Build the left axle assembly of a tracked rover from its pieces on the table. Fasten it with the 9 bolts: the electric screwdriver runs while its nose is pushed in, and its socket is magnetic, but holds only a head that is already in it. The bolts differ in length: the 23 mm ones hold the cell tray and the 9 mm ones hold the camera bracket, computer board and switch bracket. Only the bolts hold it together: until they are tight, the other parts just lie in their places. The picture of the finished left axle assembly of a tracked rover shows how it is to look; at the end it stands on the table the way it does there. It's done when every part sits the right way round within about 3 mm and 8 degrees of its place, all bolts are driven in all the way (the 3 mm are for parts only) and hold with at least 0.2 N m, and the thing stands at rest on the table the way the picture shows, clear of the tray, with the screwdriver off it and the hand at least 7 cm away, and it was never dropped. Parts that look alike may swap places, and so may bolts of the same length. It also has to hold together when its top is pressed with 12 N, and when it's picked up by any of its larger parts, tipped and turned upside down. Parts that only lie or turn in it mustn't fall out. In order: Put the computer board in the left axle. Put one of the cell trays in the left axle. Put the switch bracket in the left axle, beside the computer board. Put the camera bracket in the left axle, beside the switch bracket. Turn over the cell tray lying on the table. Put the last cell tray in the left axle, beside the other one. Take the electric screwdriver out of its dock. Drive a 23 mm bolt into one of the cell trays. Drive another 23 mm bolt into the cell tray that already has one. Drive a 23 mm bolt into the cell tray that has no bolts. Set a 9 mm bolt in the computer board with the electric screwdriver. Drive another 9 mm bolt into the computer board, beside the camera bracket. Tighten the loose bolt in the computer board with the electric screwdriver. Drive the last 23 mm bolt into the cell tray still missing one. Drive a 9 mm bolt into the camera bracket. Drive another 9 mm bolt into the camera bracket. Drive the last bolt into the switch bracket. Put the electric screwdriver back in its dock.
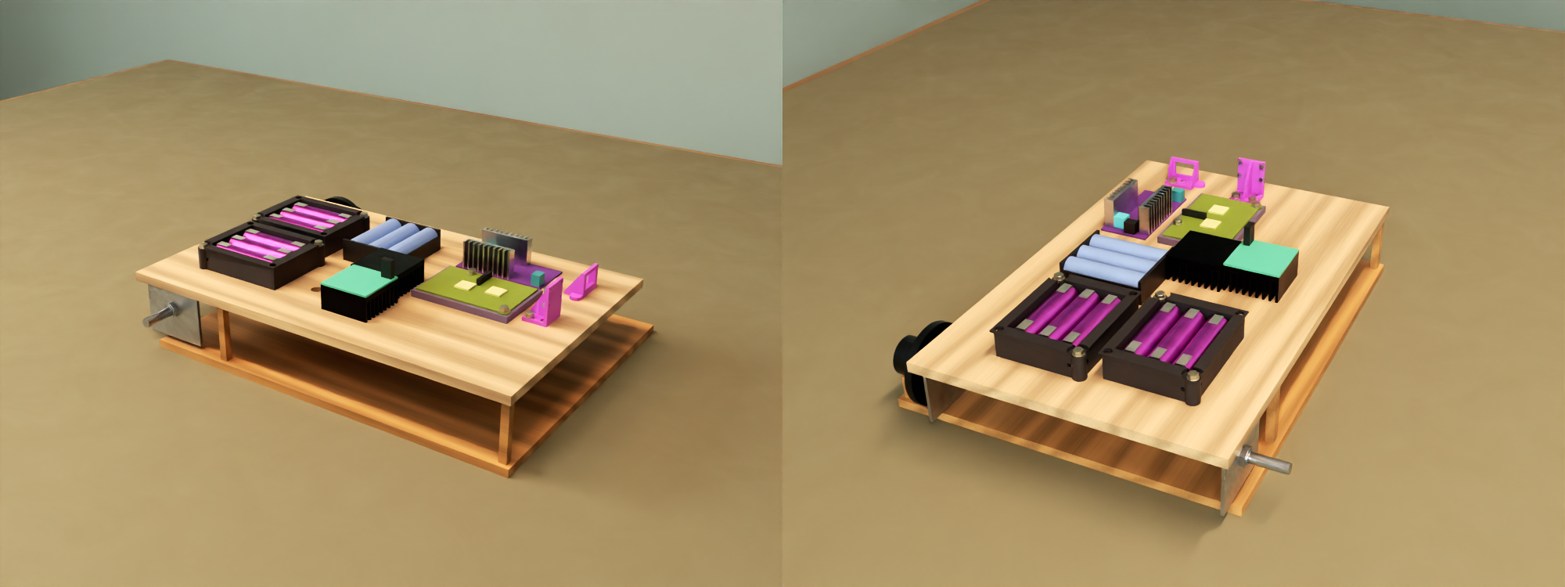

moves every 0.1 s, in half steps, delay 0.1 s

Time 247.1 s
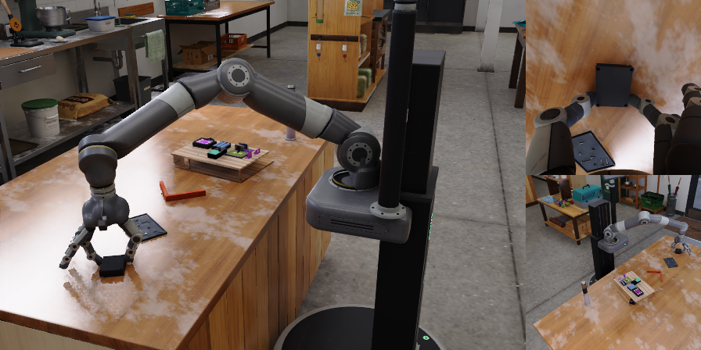C523 R399681542501600500401500486052t500460676i530615665m500536678r470613666e478581593

R504480492r500498501
R503472486m500495499
R503468482
R503470478
R505474474
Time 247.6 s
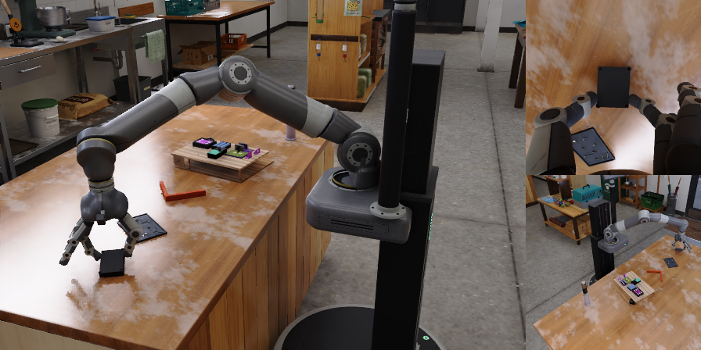C523 R399675539500600500401500486052t500460676i530611668m500536678r470610668e479579591

R505480472
R505484472
R505488470
R504490468
R504496468
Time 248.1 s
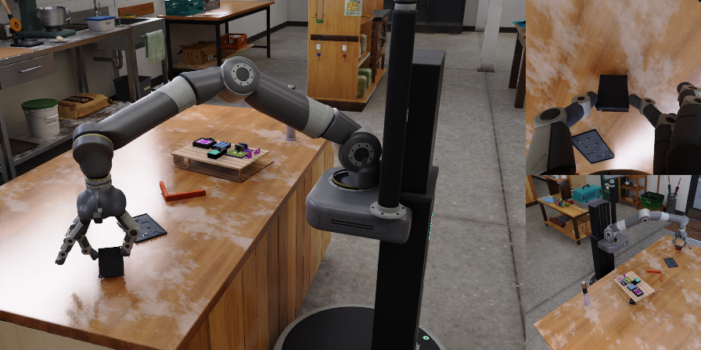C523 R400671531500600500401500486052t500460676i530610668m500536678r470610668e480578586

R504500468e495512486
R505500470
R507502470
R506504468
R506506468
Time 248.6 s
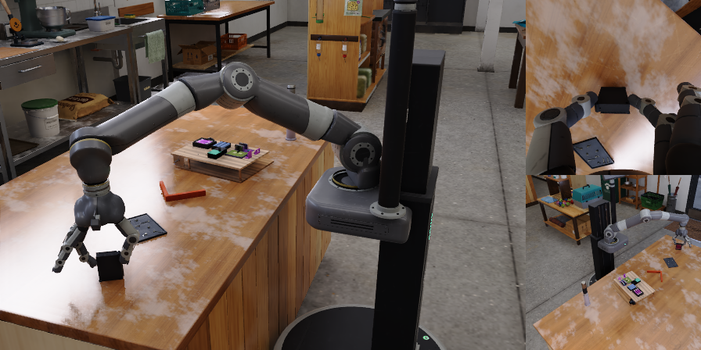C523 R402671522501600500401501486052t500460676i530610668m500536678r470610668e479581581

R505510470
R503512472
R503516474
R503520476
R501522480
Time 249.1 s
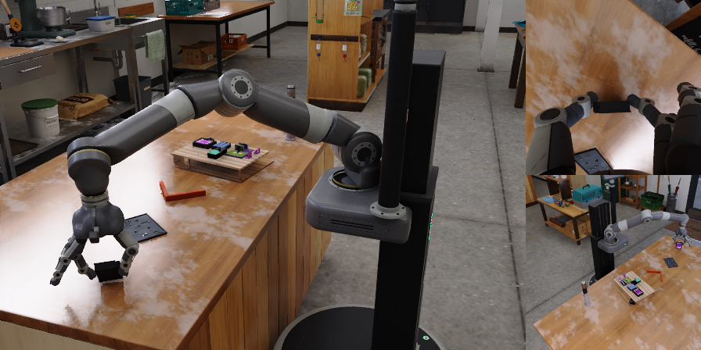C523 R403674514501600500401501486050t500461676i530610668m500534678r470610668e479584575

R501524482
R501526486
R502524490
R502514494
hold
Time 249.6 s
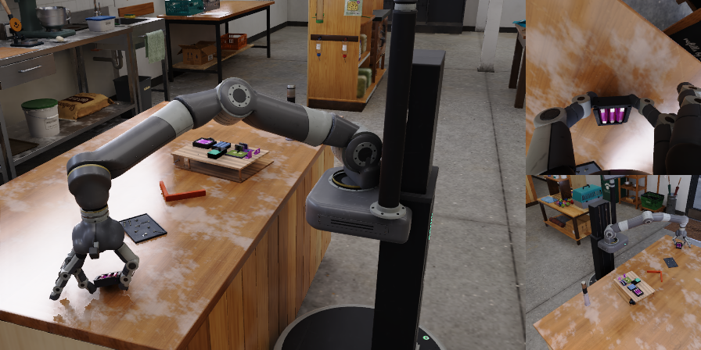C523 R403681509501600500401501486050t500461676i530610668m500534678r470610668e477589572

R500498500
hold
hold
R500500500t500502500m500498500
Rt500501500m500499500
Rt500499500m500501500
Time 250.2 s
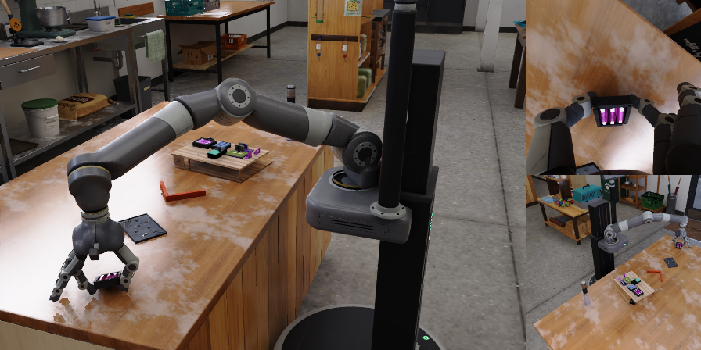C523 R403681509500600500401500486050t500461676i530610668m500534678r470610668e477589572

Rt500498500m500502500
Rt500497500m500504500
Rt500496500m500504500
Rt500490500i500506496m500511500r500506496
Rt500490500i500510493m500511500r500510493
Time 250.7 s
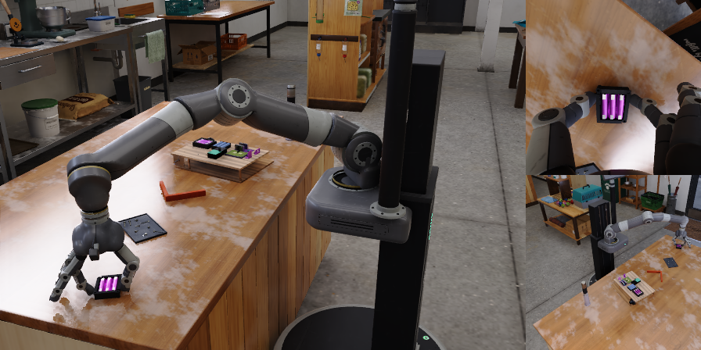C523 R403681509500600500401500486058t500457676i530610668m500539678r470610668e477589572

Rt500495500i500511492m500507500r500511492
Rt500499500i500508493m500502500r500508493
Rt500502500m500499500r500505496
Ri500504496r500503497
Rt500501500
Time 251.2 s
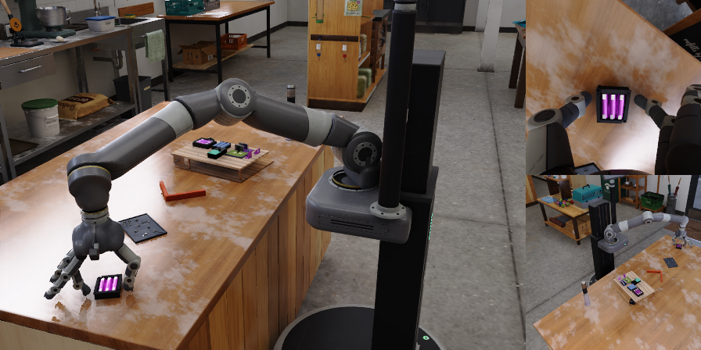C523 R403681509501600500401500486073t500450676i530620661m500547678r470623658e477589572

Rr500501499
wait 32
R500494500
R500486500
R500476496
R503470488t500496500m500504500
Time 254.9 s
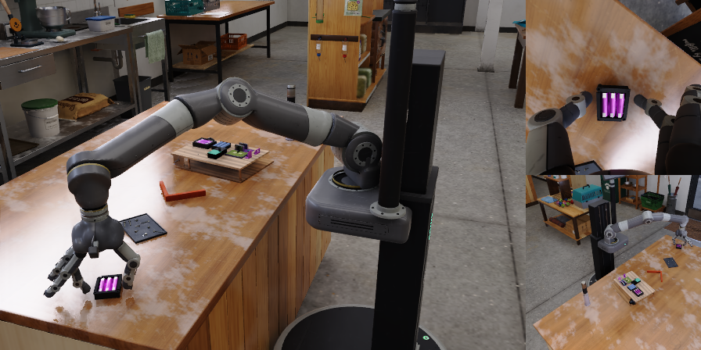C523 R403679509500600500401500486073t500451676i530620661m500547678r470625657e478588572

R506474466t500495500m500505500
R509484447t500496500m500504500
R510494449t500493500m500507500
R504496468t500494500
R501496486
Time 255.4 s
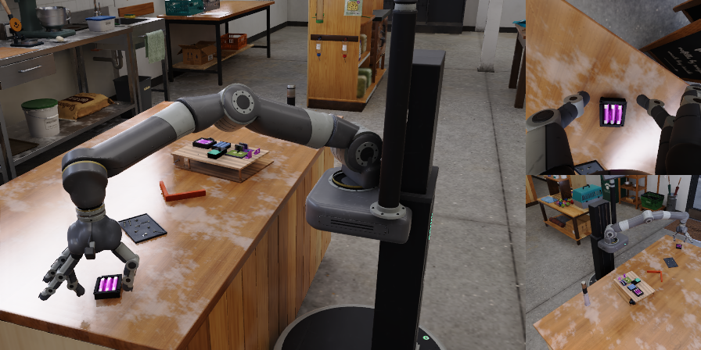C523 R405674499501600500401501486085t500445676i530620661m500553678r470625657e479590564

hold
R500500500
hold
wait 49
R500500502500496500500
R500498504500490500500
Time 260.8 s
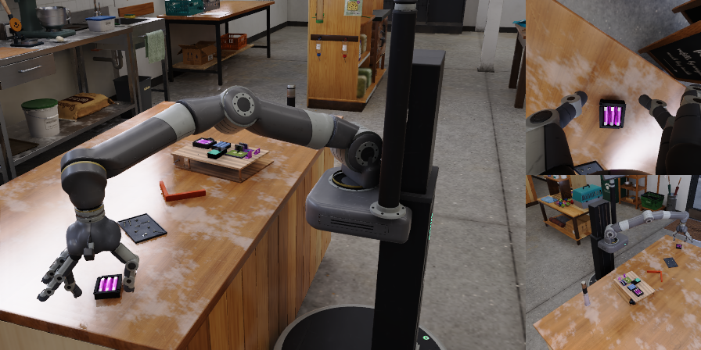C523 R405674498501600500401500486091t500442676i530620661m500556678r470625657e480591562

R498496508500480500500
R496496510500470500500
R497498512500466500500
R499496512500466500500
R501496512500466500500
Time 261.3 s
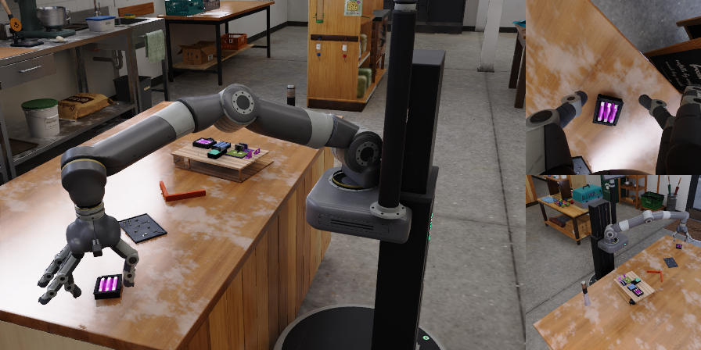C523 R405673500501600500406500465091t500442676i530620661m500556678r470625657e479591564

R501496512500466500500e495496520
R499498514500466500500
R497498514500464500500
R499498512500464500500
R499500512500466500500
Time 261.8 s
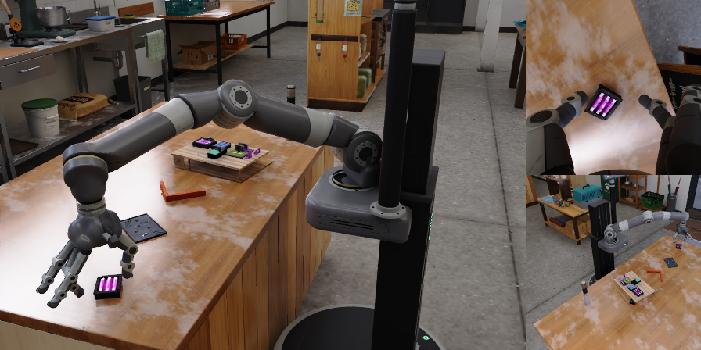C523 R404673503500600500423500436091t500442676i530620661m500556678r470625657e478589569

R499500514500466500500
R499498514500466500500
R499498514500466500500
R499500512500466500500
R498502510500466500500
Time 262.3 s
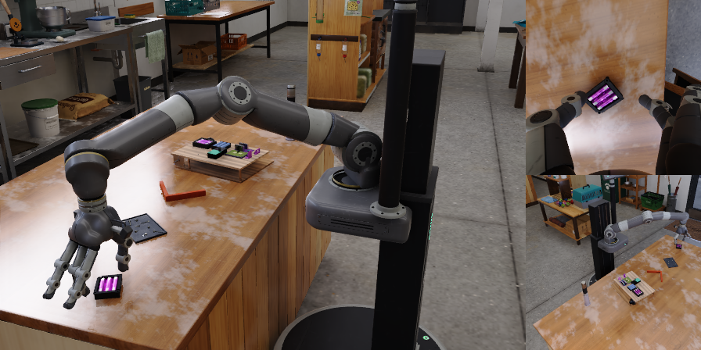C523 R404672506500600500449500414091t500442676i530620661m500556678r470625657e478588572

R499502512500466500500
R499502514500466500500
R499504514500466500500
R499506512500466500500
R499506512500466500500
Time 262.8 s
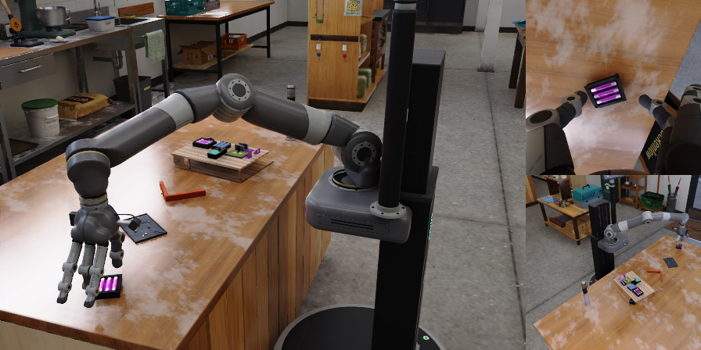C523 R404673510500600500480500402091t500442676i530620661m500556678r470625657e477587575

R499508512500466500500
R499510512500468500500
R498510510500476500500
R498506506502484500500
R500504504
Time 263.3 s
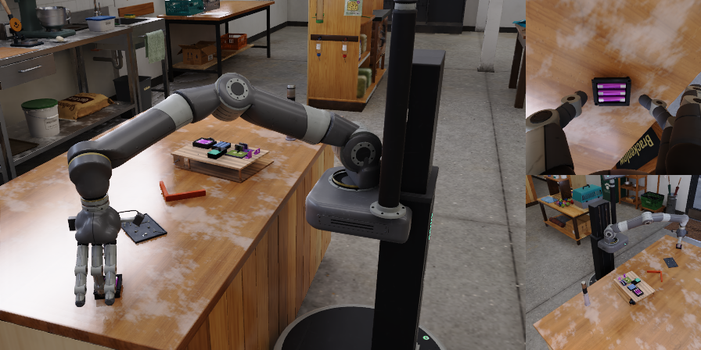C523 R404676513500600500510500401091t500442676i530620661m500556678r470625657e476587578

R500502502500498500500
hold
R500498500
Re498506502
hold
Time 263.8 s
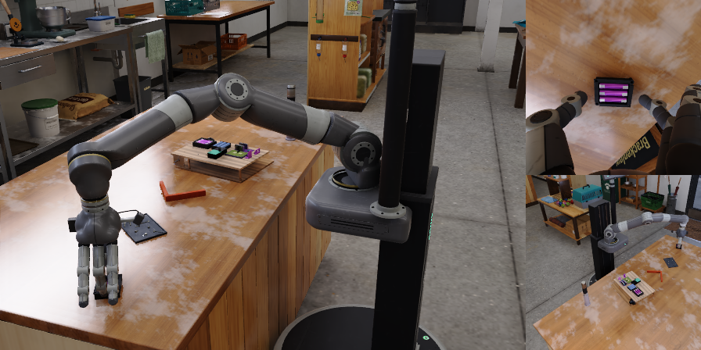C523 R404676513500600500514500401091t500442676i530620661m500556678r470625657e476588578

hold
hold
hold
hold
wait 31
R500508500
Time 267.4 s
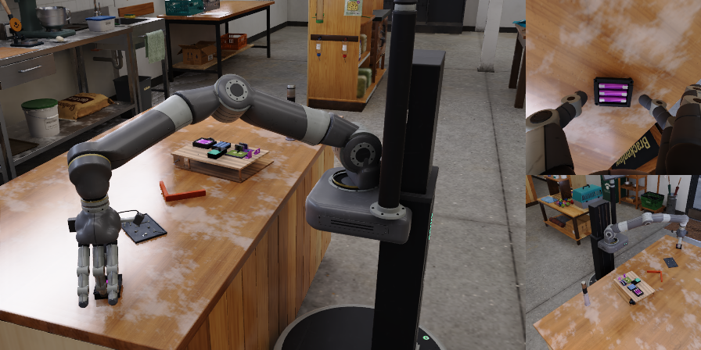C523 R404676513500600500514500401091t500442676i530620661m500556678r470625657e476588579

R502516500
R502522500
R500522500
R500518498
R502510498
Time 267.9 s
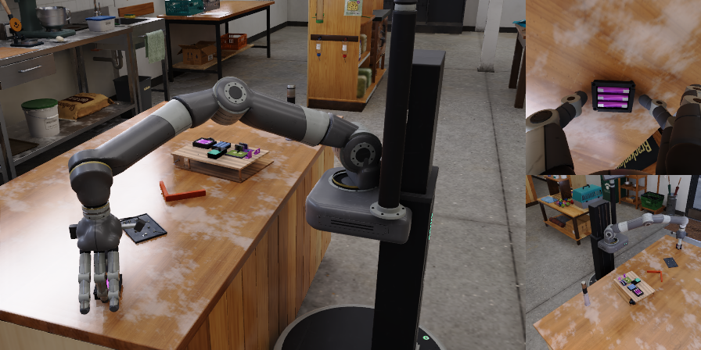C523 R404681513500600500514500401091t500442676i530620661m500556678r470625657e475590579

R502504500
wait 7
Rt500503500m500497500
Rt500505500m500495500
hold
Rt500504500m500495500
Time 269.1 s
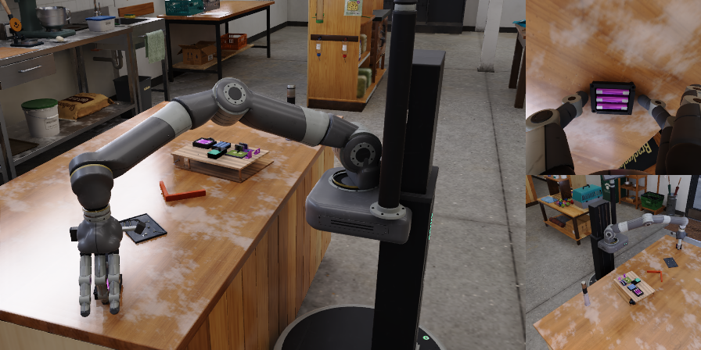C523 R404682513500600500514500401085t500445676i530620661m500553678r470625657e475591579

Rt500504500m500495500
Rt500504500m500495500
Rt500505500m500495500
Rt500505500m500495500
Rt500500499m500495500
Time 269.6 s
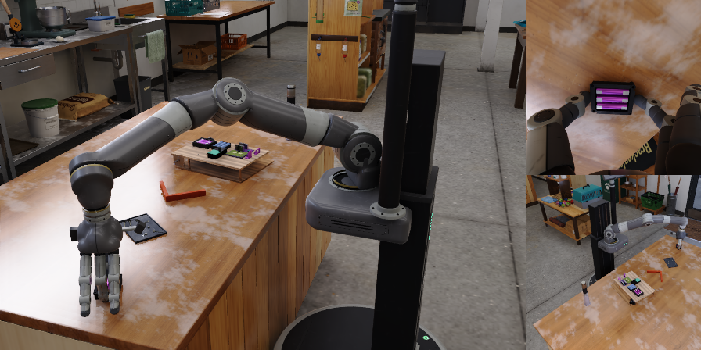C523 R404682513500600500514500401073t500450676i530620661m500546678r470625657e475591579

Rt500499500m500495500
Rt500501500m500499500
Rt500505500i500503497m500496499r500498502
Rt500508499i500499501m500492498r500494505
Ri500495504r500493506
Rt500507500i500493505m500491499r500492506
Rt500507500i500492506r500492506
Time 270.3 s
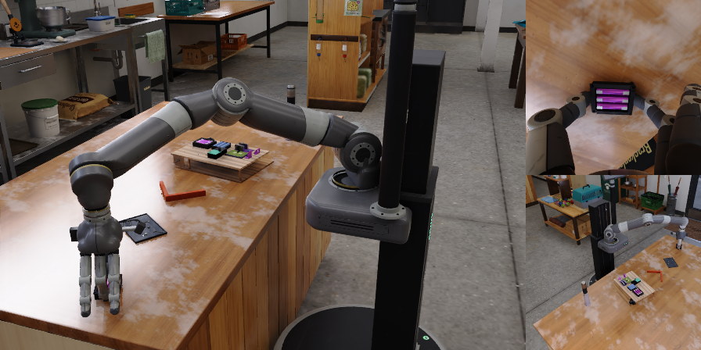C523 R404682513500600500514500401068t500451676i530618663m500543678r470620661e475591579

Ri500492505r500492506
Ri500492505r500492505
Rr500492505
Ri500494504r500492505
Ri500494503r500492505
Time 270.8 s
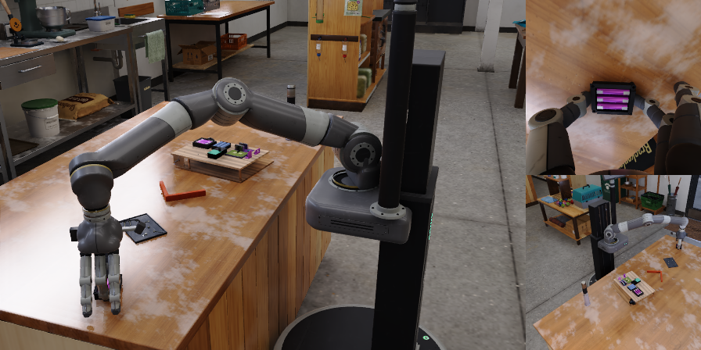C523 R404682513500600500514500401068t500452676i530606671m500543678r470608669e475591579

Rr500492504
Ri500498501r500493504
Ri500497501r500494503
Ri500496501
Ri500497501
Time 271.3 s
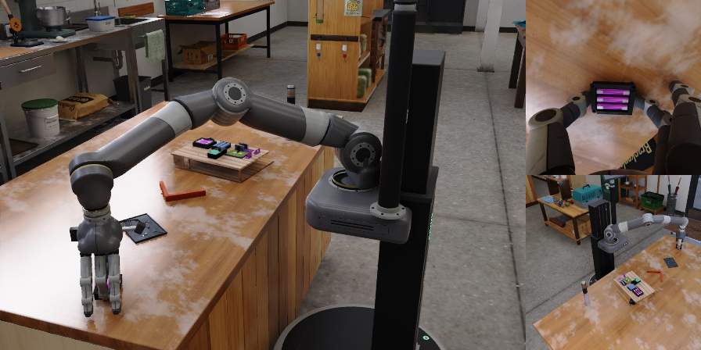C523 R404682513500600500514500401068t500452676i530600674m500543678r470597675e475591579

Ri500497501
Rr500499500
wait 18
R500498500
R500494500
R500488502
R500476508500502500500t500506499
R503466520500506500500
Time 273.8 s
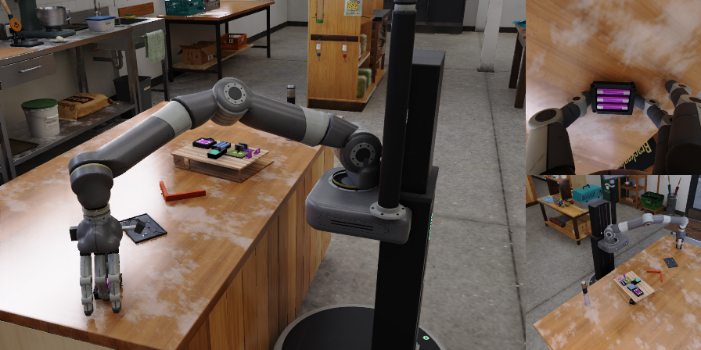C523 R404681513500600500514500401068t500452676i530595676m500543678r470594676e475590579

R506468544500514500500
R509476570500522500500
R510482588500528500500
R513484594500530500500m500490498e518460573
R515488597500532498500
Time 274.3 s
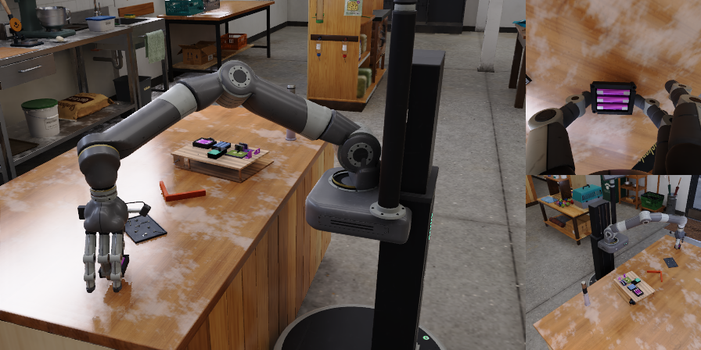C523 R406675527500600500498500400067t500452676i530595676m500543678r470594676e479580590

R517490599500532498500
R517490597500532498500
R517490599500532498500m500491499
R513490600500532500500
R513486598500532500500
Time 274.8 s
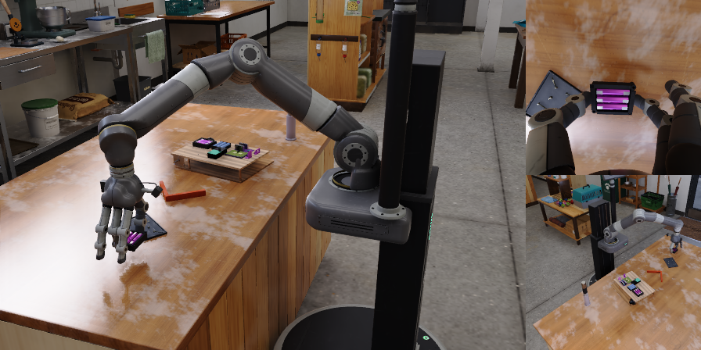C523 R410672554500600500468500405067t500452676i530595676m500543678r470594676e486569608

R515486597500532498500
R515488599502532498500
R515490599502532498500e532478543
R517488599500530500500m500490499
R515490601500530500500
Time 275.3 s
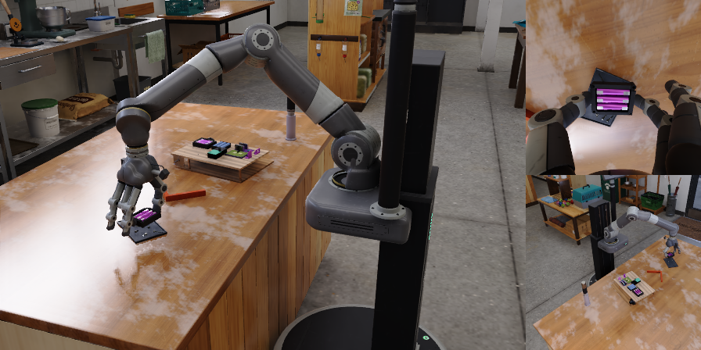C523 R413669581500600500440500420067t500453676i530595676m500543678r470594676e496561620

R517494597500532498500
R515494595500532498500
R513490598502532500500
R513488600502532500500
R513488598500532498500e525496529
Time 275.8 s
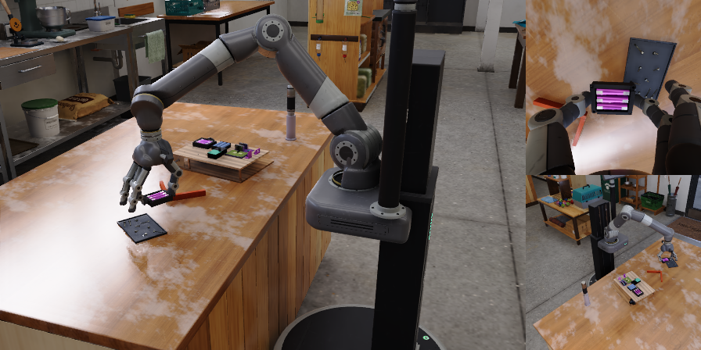C523 R417667609500600500419500441067t500452676i530595676m500542678r470594676e505557629

R515488599500532498500
R517488597502532500500
R515488595502530500500
R511490598500530500500
R511490600500532500500
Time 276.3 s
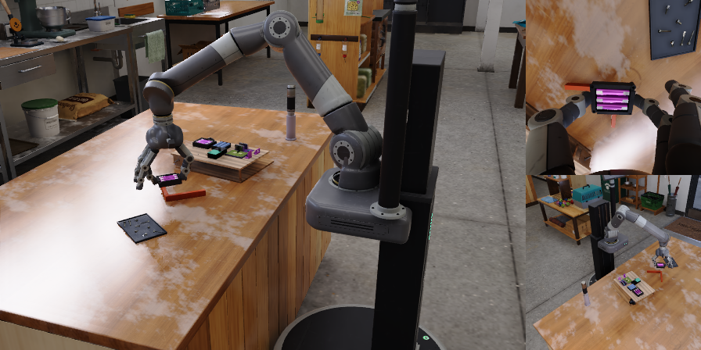C523 R421664636500600500405500469067t500452676i530595676m500542678r470594676e512555636

R513488598500532500500
R515490597502532500500e511510529
R517492599502532500500
R517490599500532500500
R515486597500532500500
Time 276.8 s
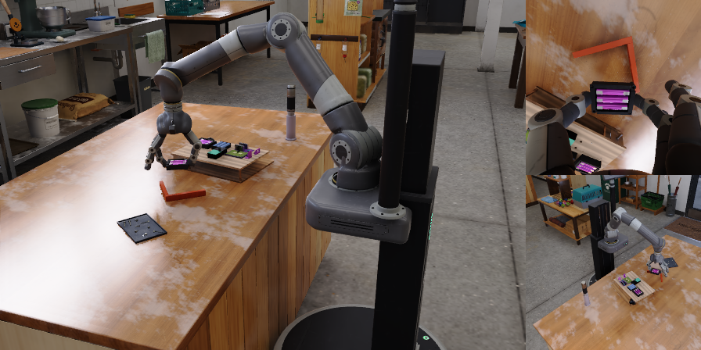C523 R424662664500600500400500499067t500452676i530595676m500542678r470594676e515558643

R517488599502532500500
R519490599502532500500
R517490599500532500500
R513490600500530500500
R513494596502530500500
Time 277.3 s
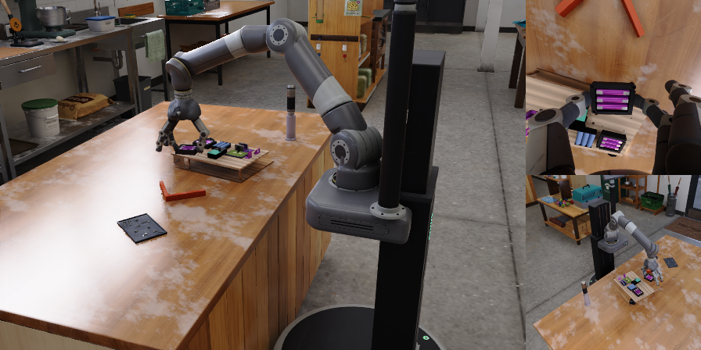C523 R429659691500600499405500530067t500452676i530595676m500542678r470594676e515563650

R512498588502530500500
R509508570502522502500
R506518548502514502500
R503522524500508500500
R500522506e501512512
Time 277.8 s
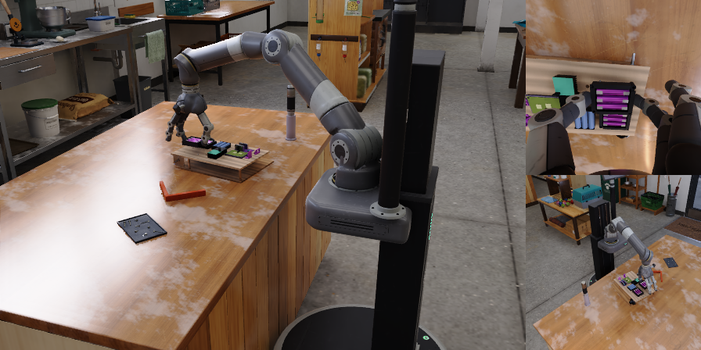C523 R432661713500600500414500551067t500452676i530595676m500542678r470594676e512571658

R500518500502500500500
R500508498
R500502498
hold
hold
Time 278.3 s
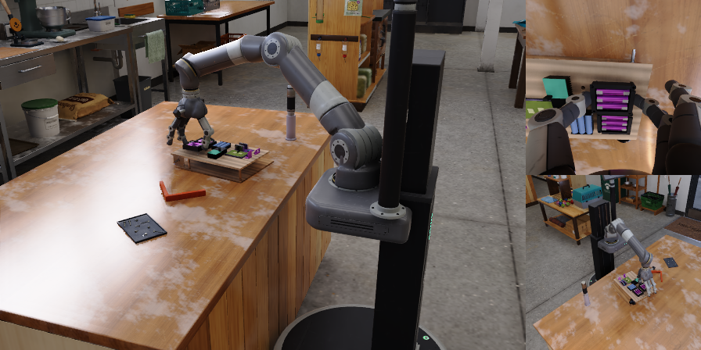C523 R431665713500600500415500552067t500452676i530595676m500542678r470594676e512573659

hold
hold
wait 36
R500502500500500502500
R500506500502500502500
R500506500
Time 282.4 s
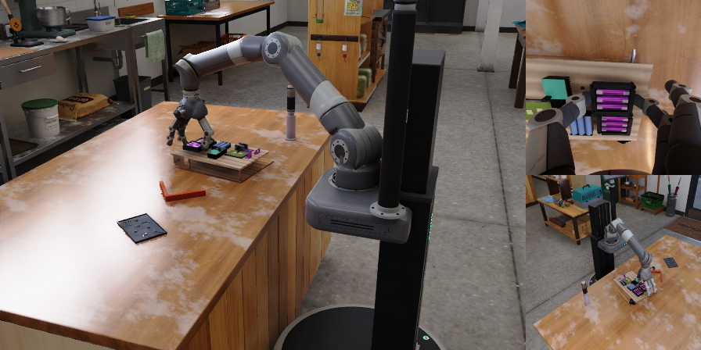C523 R431666714499600500415499552067t500452676i530595676m500542678r470594676e512573659

R500504500
R502504500
R502502500
Rm500491498
R500498500
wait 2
